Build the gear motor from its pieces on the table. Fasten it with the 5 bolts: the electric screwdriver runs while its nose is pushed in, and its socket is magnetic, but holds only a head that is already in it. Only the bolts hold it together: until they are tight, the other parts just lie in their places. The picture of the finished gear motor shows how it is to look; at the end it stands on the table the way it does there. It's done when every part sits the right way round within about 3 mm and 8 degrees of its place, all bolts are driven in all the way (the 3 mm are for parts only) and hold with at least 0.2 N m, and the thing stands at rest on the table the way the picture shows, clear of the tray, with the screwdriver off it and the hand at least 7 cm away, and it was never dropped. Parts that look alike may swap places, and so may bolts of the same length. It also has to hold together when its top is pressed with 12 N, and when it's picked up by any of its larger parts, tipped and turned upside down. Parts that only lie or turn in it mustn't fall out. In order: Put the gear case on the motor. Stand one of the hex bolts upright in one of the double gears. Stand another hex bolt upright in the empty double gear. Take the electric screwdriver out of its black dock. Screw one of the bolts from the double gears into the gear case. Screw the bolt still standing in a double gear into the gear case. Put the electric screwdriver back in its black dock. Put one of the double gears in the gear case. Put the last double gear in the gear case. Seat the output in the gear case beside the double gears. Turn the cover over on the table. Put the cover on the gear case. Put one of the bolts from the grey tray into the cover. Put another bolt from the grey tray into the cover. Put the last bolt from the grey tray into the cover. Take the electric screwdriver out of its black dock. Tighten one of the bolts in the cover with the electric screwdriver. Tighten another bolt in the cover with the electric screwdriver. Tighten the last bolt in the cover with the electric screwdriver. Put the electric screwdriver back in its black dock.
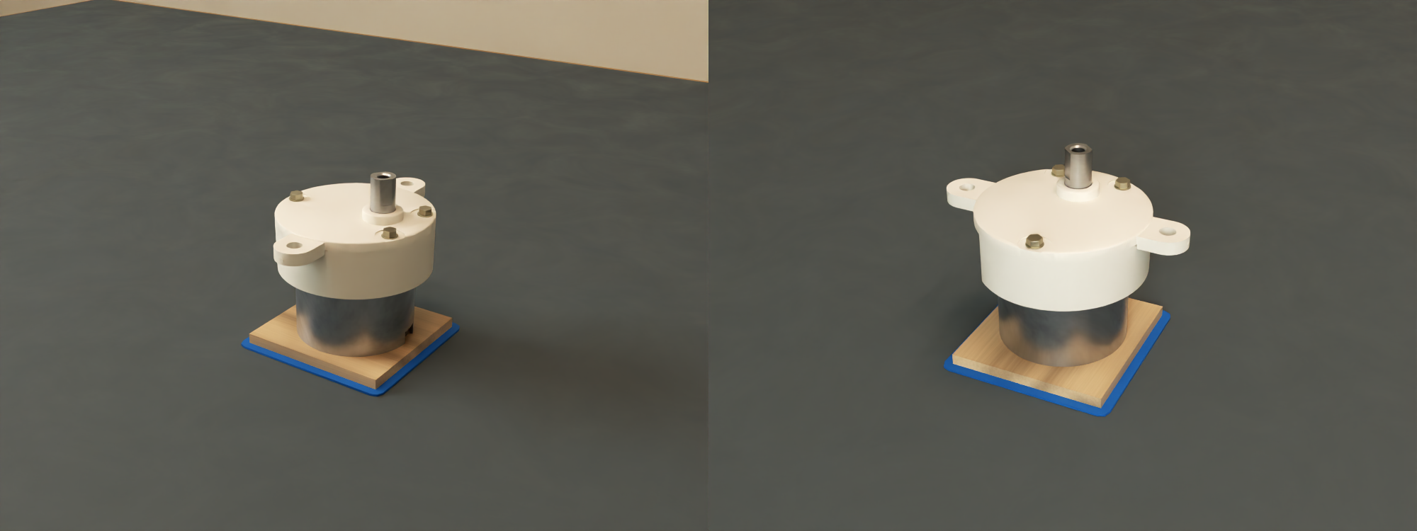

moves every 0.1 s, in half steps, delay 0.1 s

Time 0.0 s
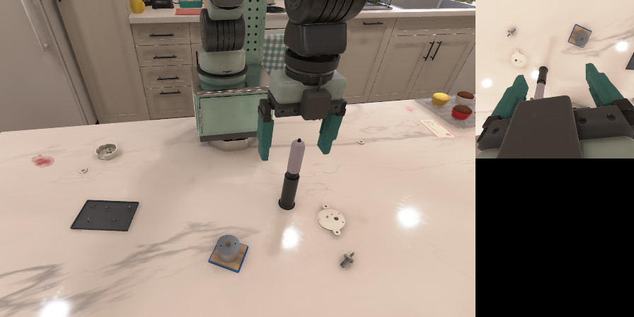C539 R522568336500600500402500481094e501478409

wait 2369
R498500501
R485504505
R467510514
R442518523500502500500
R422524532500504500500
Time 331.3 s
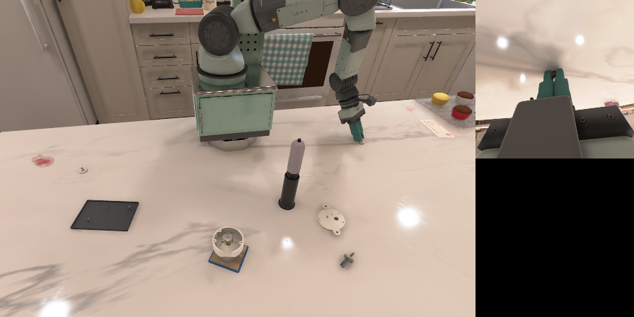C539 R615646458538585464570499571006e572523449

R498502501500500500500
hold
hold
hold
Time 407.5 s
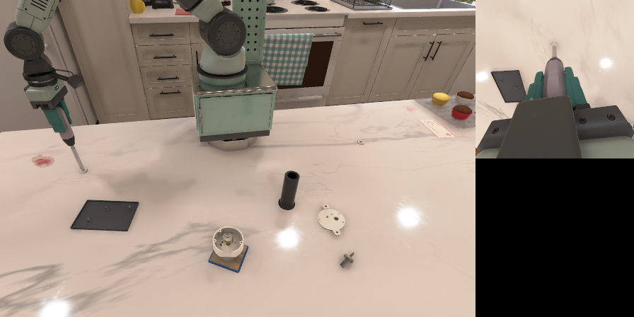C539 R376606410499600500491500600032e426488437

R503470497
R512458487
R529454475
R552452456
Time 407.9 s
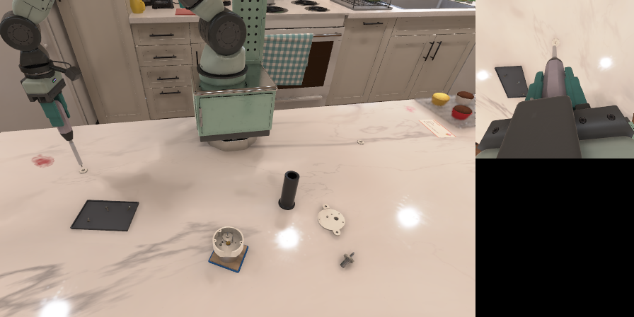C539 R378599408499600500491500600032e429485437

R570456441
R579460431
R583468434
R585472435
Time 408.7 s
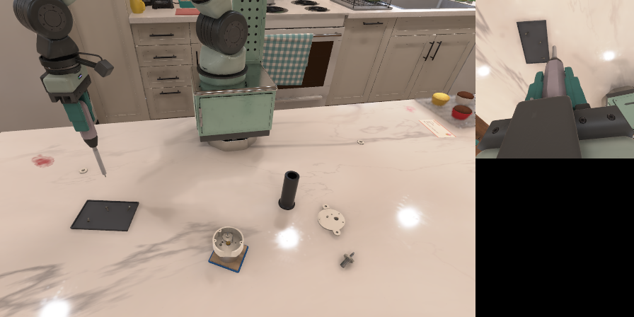C539 R412587381499600500491500600032e450474429

R593484439
R592488443
R595488445
R592488448
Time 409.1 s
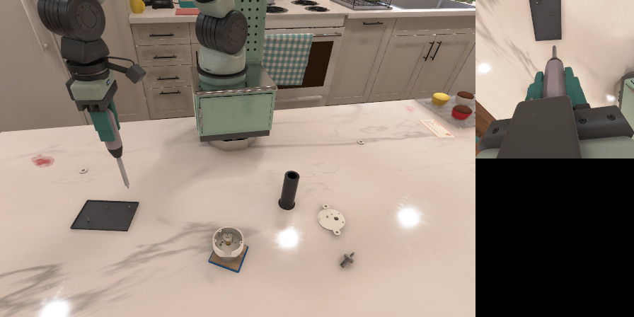C539 R432584369499600500491500600032e459473425

R596488447
R594492449
R597494450
R598494454
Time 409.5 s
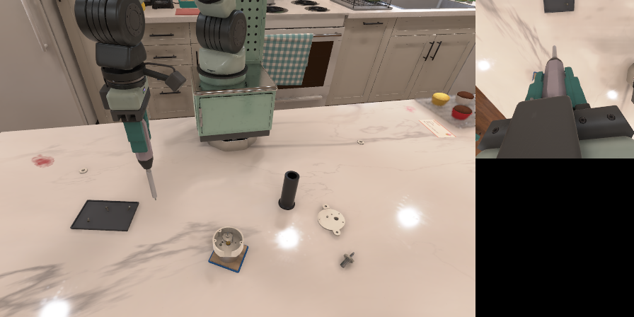C539 R453582357499600500491500600032e468473420

R599496456
R601498455e528512471
R600500458
R598502460
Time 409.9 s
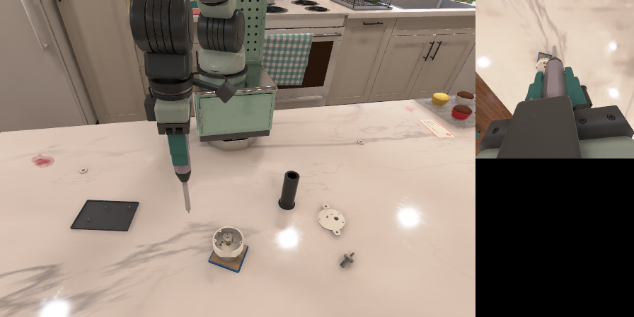C539 R477582347499600500491500600032e476475413

R601508462
R592512467
R576518475
R550528484
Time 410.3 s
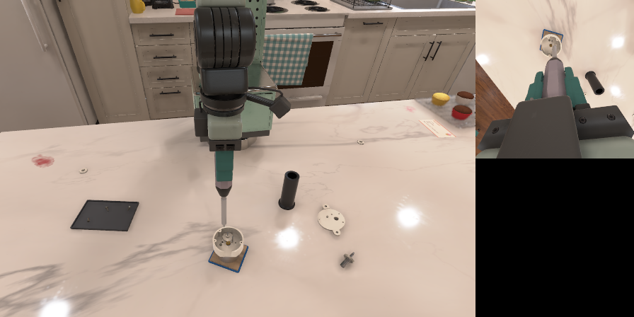C539 R496585340499600500491500600032e484479406

R524534491
R509534497
R502528499
R500514500
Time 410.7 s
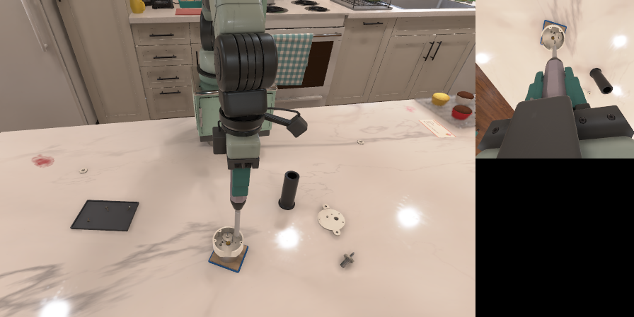C539 R500592339499600500491500600032e486483401

hold
hold
hold
hold
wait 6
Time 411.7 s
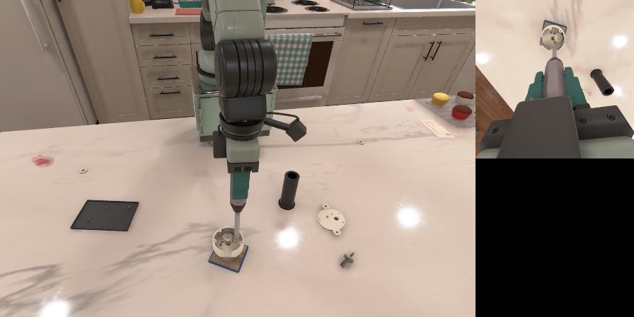C539 R500593339499600500491500600032e486483401

hold
hold
hold
hold
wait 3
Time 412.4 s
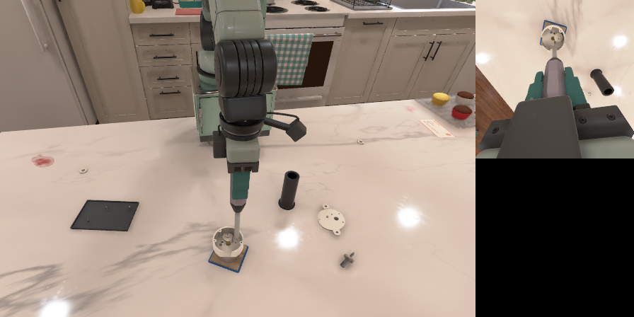C539 R500593339499600500491500600032e486483401

hold
hold
hold
hold
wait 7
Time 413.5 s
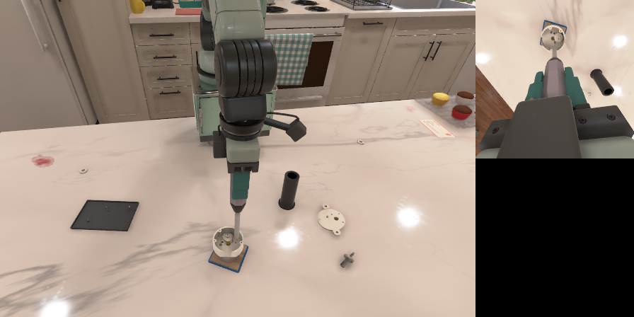C539 R500593339499600500491500600032e486483401

hold
hold
hold
hold
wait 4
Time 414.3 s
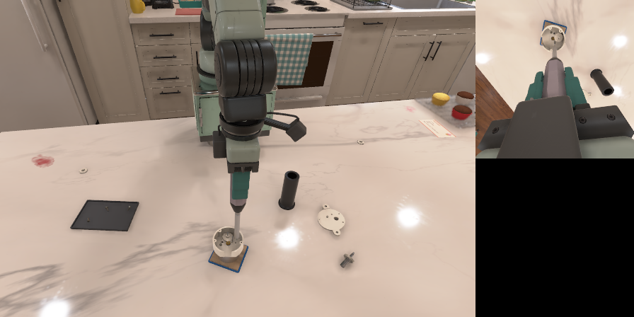C539 R500593339499600500491500600032e486483401

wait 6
R500500500
R498502501
R498504501
R498506501
R498506501
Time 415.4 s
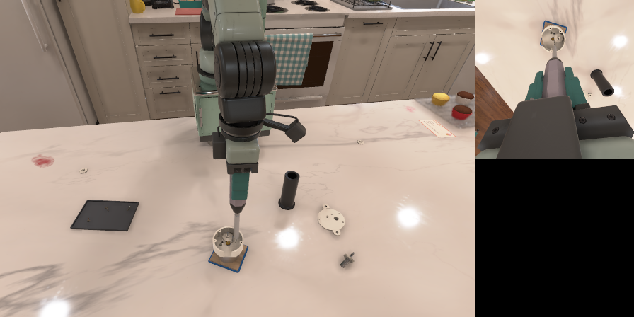C539 R499593339499600500491500600032e486483401

R498506501
R498504501
R500502500
R499502498
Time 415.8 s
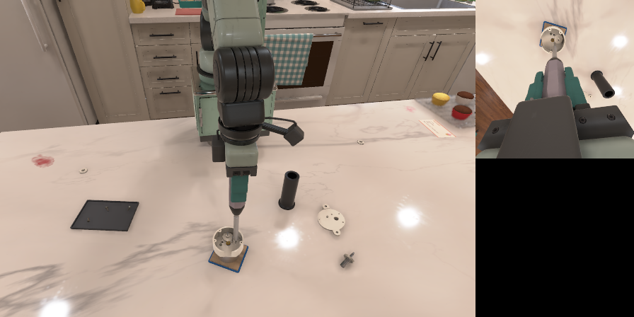C539 R499595339499600500491500600032e486484400

R501502497
R500502500
R500502500
hold
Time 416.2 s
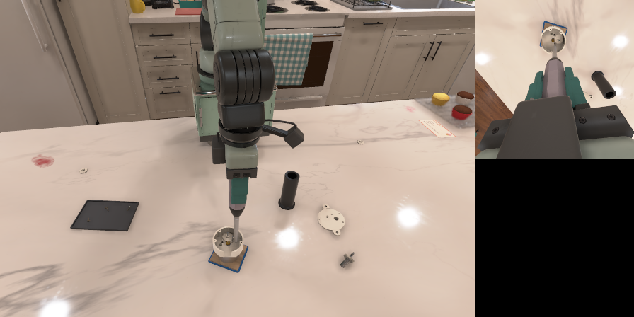C539 R499596339499600500491500600032e486484400

hold
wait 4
R500500500
R500502500
R500504500
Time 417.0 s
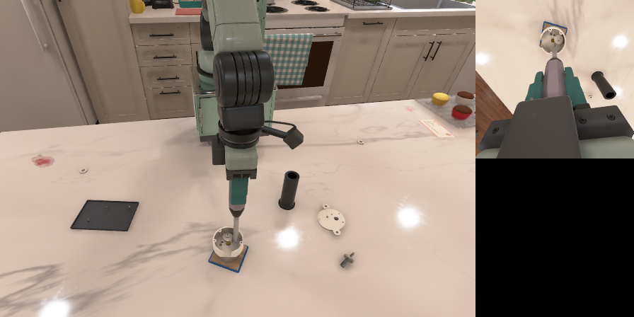C539 R499596339499600500491500600032e486485399

R500506500
R500506500
R500504500
R500508500
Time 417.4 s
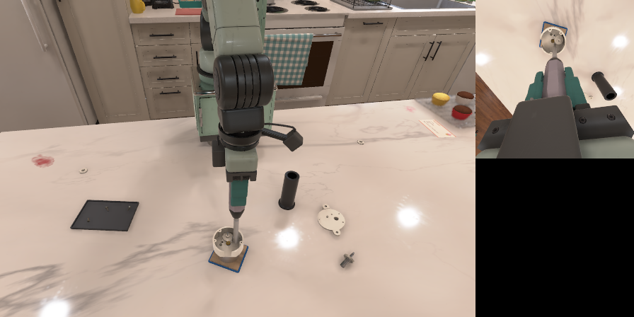C539 R499597339499600500491500600032e486485399

R500510500
R500510500
hold
hold
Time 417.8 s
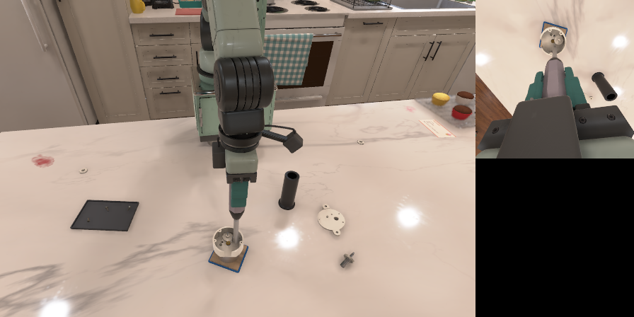C539 R499598338499600500491500600032e487486398

R499508503
hold
hold
R500508500
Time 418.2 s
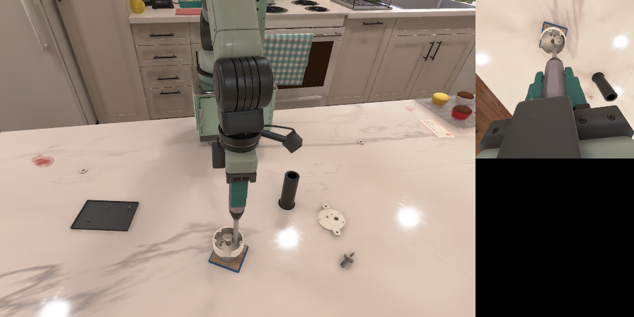C539 R499598339499600500491500600032e486485398

hold
hold
hold
hold
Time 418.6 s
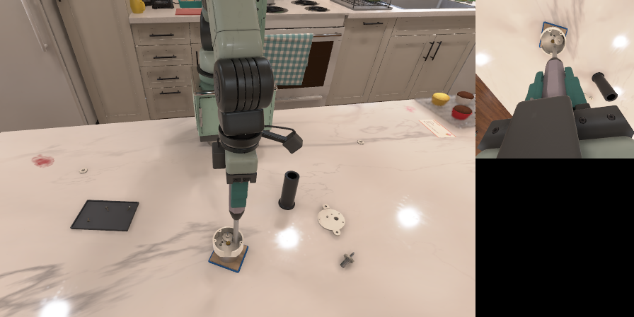C539 R499598339499600500491500600032e487486398

hold
R500508500
hold
hold
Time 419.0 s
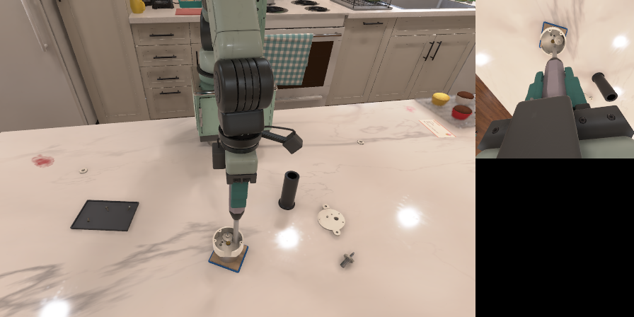C539 R499599339499600500491500600032e487486398

R499508503
hold
R500508500
R500508500
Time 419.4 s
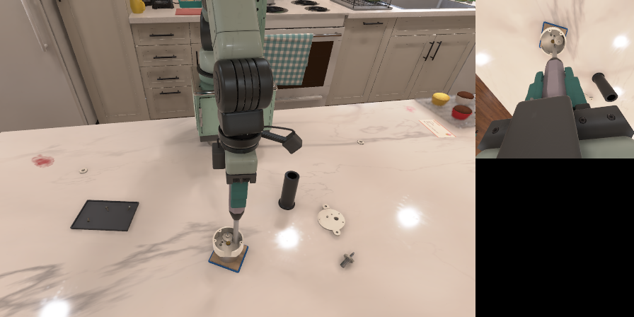C539 R499599339499600500491500600032e487486398

hold
hold
hold
R500508500
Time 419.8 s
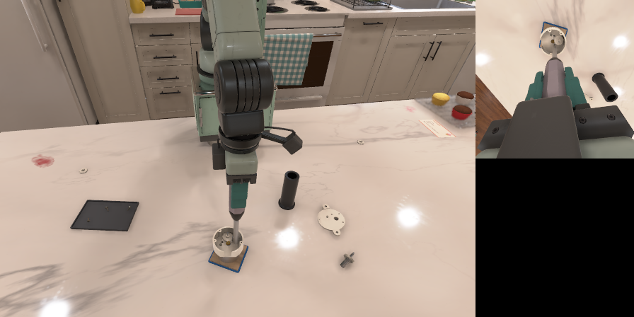C539 R499599339499600500491500600032e487486398

hold
hold
hold
hold
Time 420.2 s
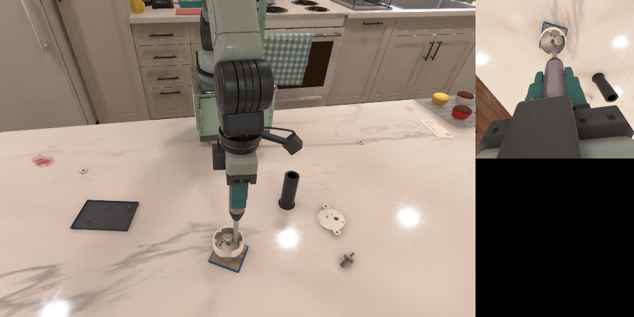C539 R499599339499600500491500600032e487486398

hold
R500508500
hold
hold
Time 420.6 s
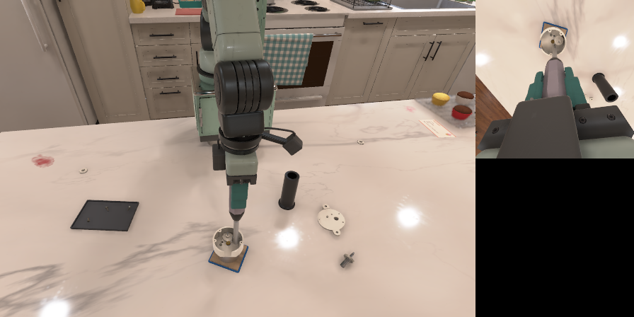C539 R499599339499600500491500600032e487486398

hold
hold
hold
hold
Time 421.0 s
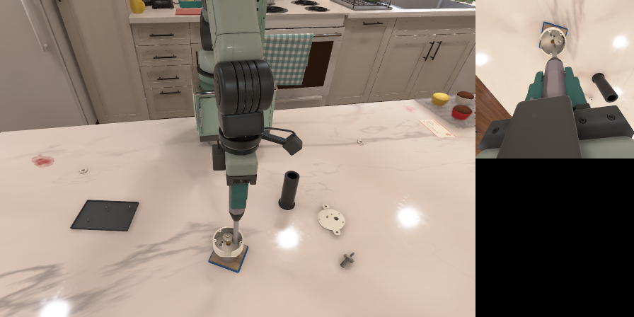C539 R499599339499600500490500600032e487486398

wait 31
R504504505496500501500
R514502514490500508500
R525502523483500517500
R534506528479500525500
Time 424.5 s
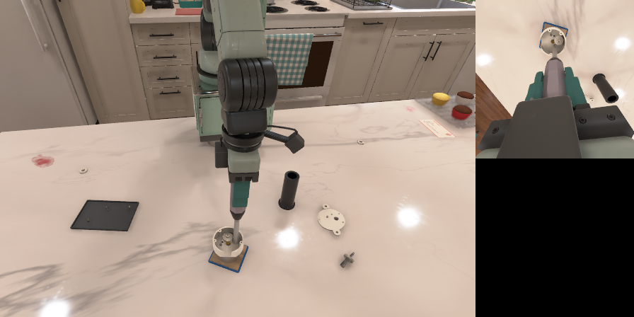C539 R500599340496600497491503600032e489484400

R537510531478500527500
R537514533476500528500e601496538
R534512528478500523500
R521504518488500513500
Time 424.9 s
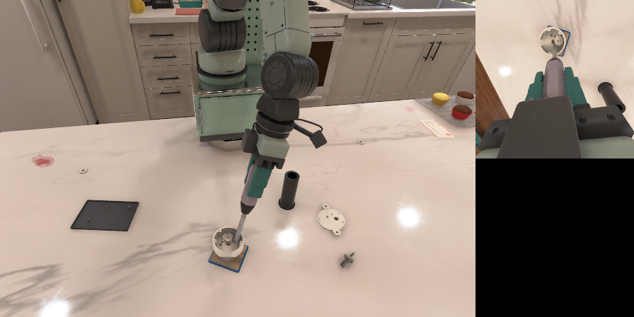C539 R508600346475595479488518598032e510481408

R512488510493500505500
R506460504
R511440513503500497500
R524432532509500490500
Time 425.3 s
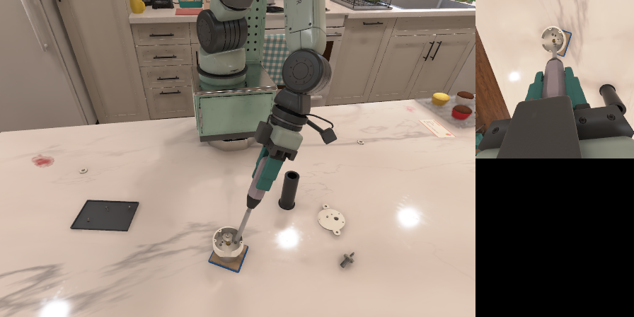C539 R511597349469591474487524596032e516480414

R540432553517500481500
R556436573521500475500
R568448582523500475500
R571458585521500475500
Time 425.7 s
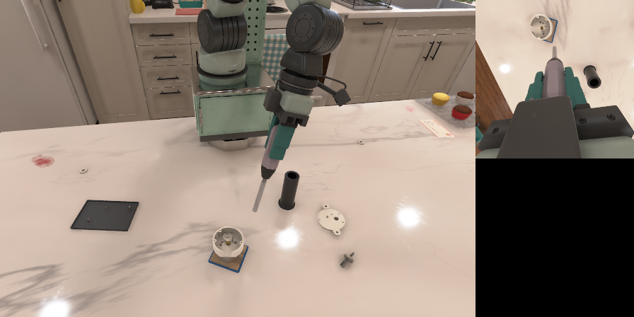C539 R519584360481597484490515598032e506471424

R566470578520500478500
R558484566517500481500
R542506545510500488500
R524528525506500494500
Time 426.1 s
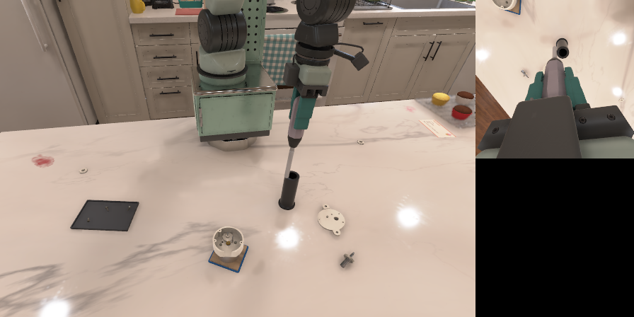C539 R533577376497600497491502600032e502467432

R510552509
R501572502
R500582500
R500584500
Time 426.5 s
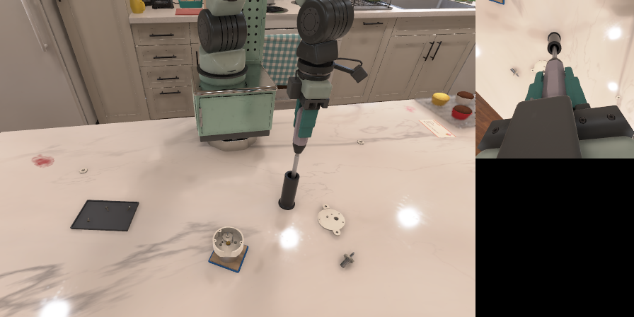C539 R536588379500600500491500600032e505470426

R499578498
R498560501
R500538500
R500518500
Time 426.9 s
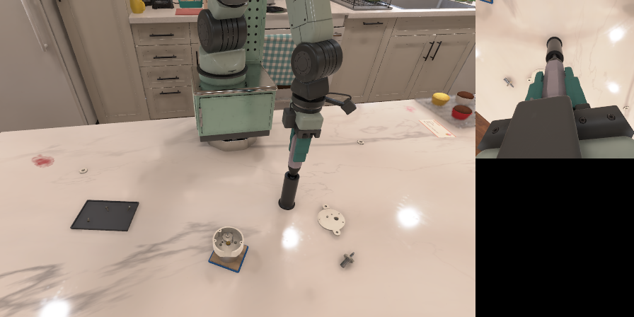C539 R536605379500600500491500600032e512478414

R500508500
hold
R500502500500500500523
hold
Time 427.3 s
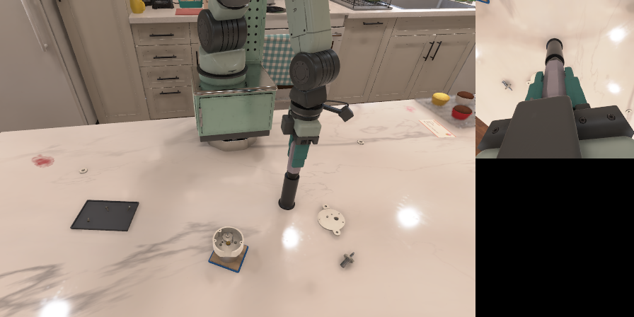C539 R536608379499600500491500600032e513479414

hold
hold
R500500500
hold
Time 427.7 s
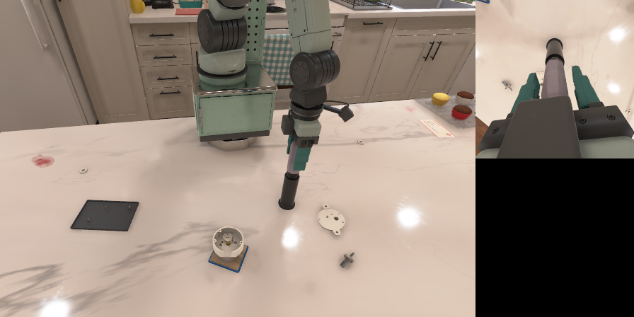C539 R536608379500600500491500600055e513479414

hold
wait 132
R500490500
R500472500
R500448500
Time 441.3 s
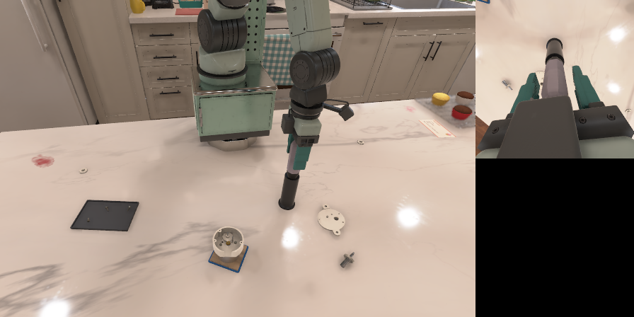C539 R536605379500600500491500600055e512477415

R500426500
R500422500
R498436501
R510454509500496500465
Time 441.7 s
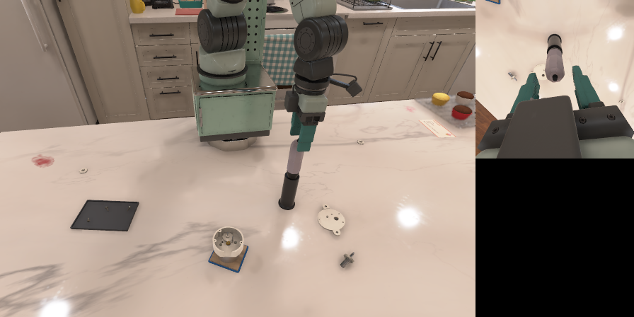C539 R536591379500600500491500600055e507472423

R528472524500490500500
R542484534500482500500e502494516
R546492539501474502500
R547496541501466502500
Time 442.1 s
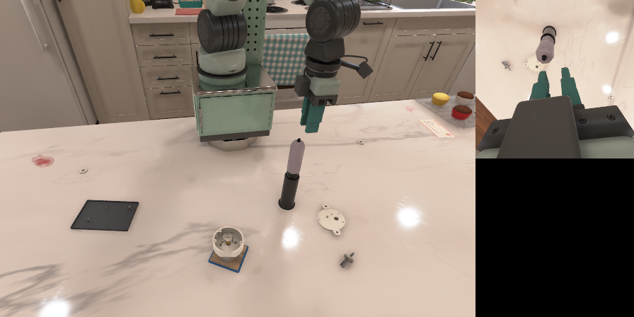C539 R542586384500600500481500598020e506469429

R547500543502462499500
R545502541502462499500
R547504541500462500500
R544506539500462500500
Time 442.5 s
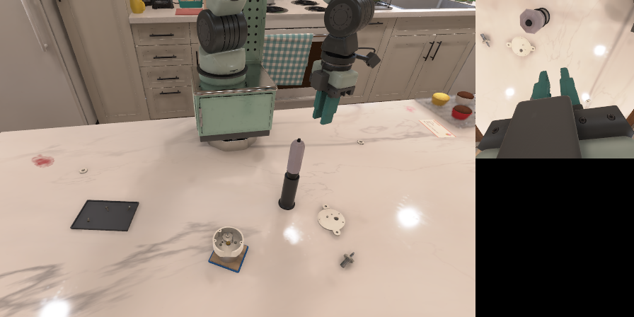C539 R552586393499600500455500589020e508469431

R544508539500462500500
R544510539500464500500
R545510541501462497500
R545512541501462497500
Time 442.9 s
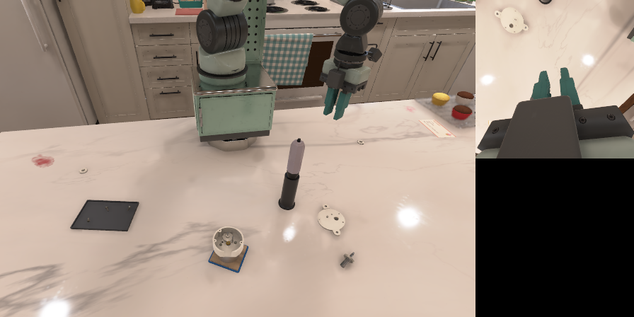C539 R561587401499600500432500573020e513470431

R541514538500462500500
R544516539500462500500
R544516539500464500500
R542518540500464500500
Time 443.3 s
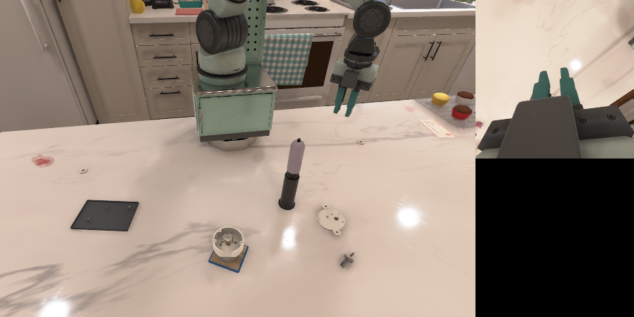C539 R572591411500600500412500548020e520473430

R541518538500462500500
R541520538502462499500
R541520538502462499500
R542524540500462500500e532522488
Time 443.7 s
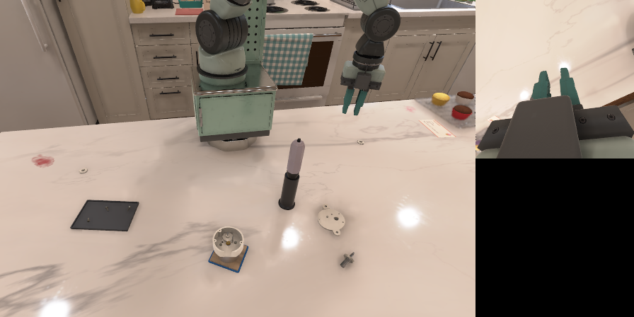C539 R580595418500600500403500525020e525475430

R539524537500464500500
R539526537500462500500
R541526538499462498500
R539528537499462498500
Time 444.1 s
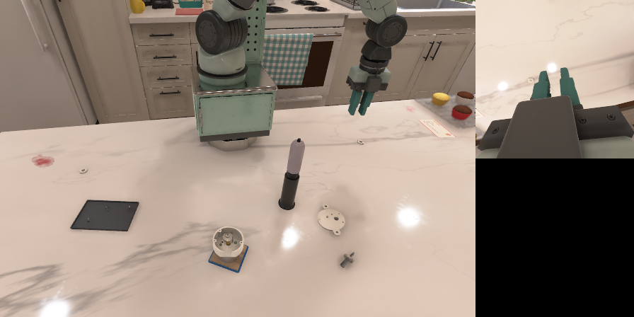C539 R590601428500600500400500493020e535482428

R536528536500464500500
R536530536500464500500
R539534537500462500500
R534536537502462499500
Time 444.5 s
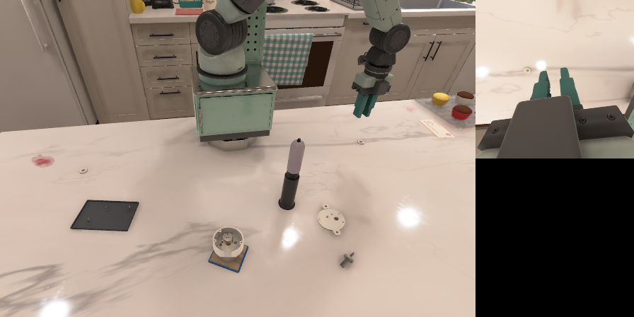C539 R597606434500600500405499469020e541487428

R534536537502462499500
R534536535499462498500
R534538535499462498500
R532540535500462500500
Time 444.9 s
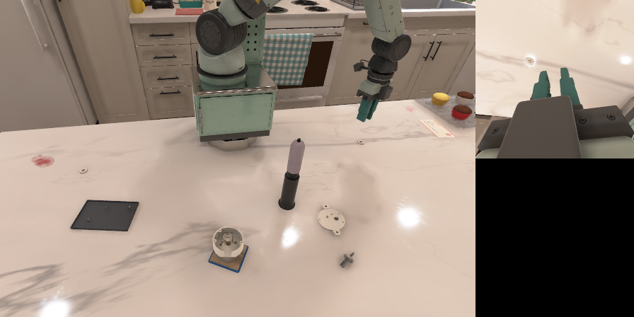C539 R604614442500600500418500443020e549495428

R531540533500464500500
R530542532500464500500
R530546530500462500500
R527548528499462498500
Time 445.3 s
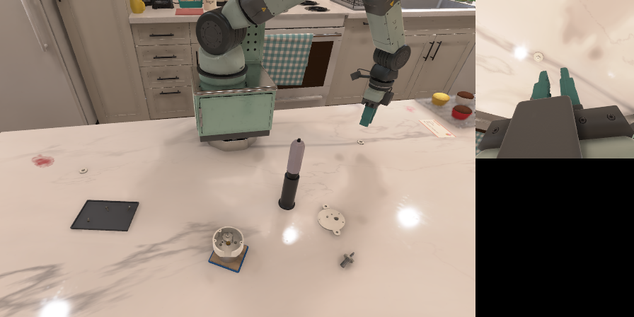C539 R611624449499600500437500423020e558504430

R526550525499462498500e530552500
R523554522500468500500
R519562519500474500500
R513560512500482500500
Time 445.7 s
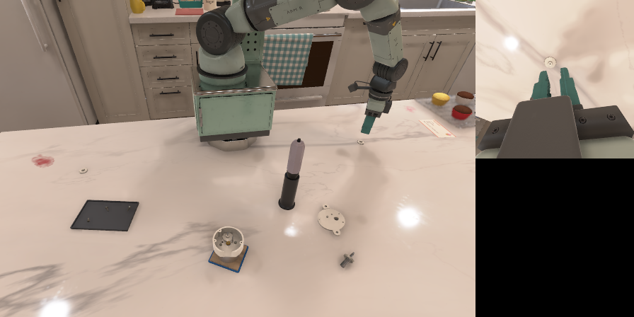C539 R616635455499600500459500409020e565516430

R506548504
R501528502501498497500
R498512501
hold
